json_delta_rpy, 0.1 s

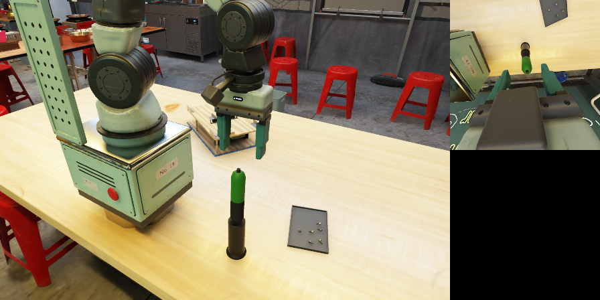R 18 -319 281, 0 0 -100, 10 -99 0, 66. Camera -430 -567 579, 72 46 -51, 54 -84 -1

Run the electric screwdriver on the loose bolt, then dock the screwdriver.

{"arm": {"position": {"x": -4.1, "y": -0.7, "z": -4.2}, "rotation": {"roll": 0.0, "pitch": -0.1, "yaw": -1.5}}}
